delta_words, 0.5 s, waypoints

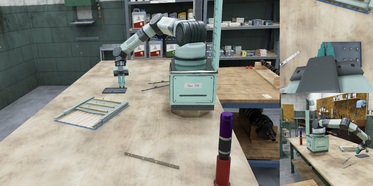R -136 480 1523, 4 81 -59, -100 1 -5, 10. Camera 1284, -2 33 94, 100 5 0

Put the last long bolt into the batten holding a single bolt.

R right 1 down 8 away 2 tipnear 9 ccw 5 close 1
